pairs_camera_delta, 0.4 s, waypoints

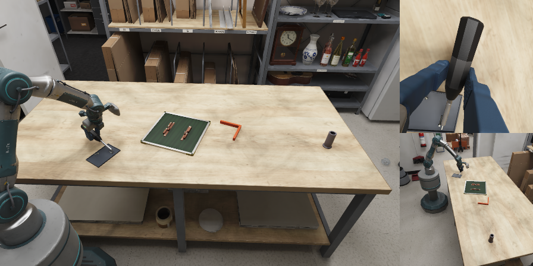R -557 1 1348, -28 52 81, 58 -58 57, 32. Base. Camera 926, 1 -77 -63

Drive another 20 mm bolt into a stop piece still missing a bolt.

position x=-9 y=-19 z=+6 rotation rx=+0.0 ry=+0.0 rz=+0.1 grip=-32 | base forward=+0 left=+0 turn_left=+0.0
